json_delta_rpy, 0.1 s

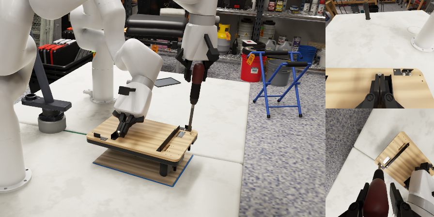R 527 -18 293, -1 -3 -100, -83 -56 3, 42. L 335 -134 123, -10 -77 -63, -99 13 0, 2. Camera 670 -1010 610, -22 89 -40, 96 26 5

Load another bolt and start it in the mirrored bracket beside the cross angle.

{"right": {"position": {"x": 0.1, "y": -0.2, "z": 0.3}, "grip": 0.02}, "left": {"grip": 0.00}}
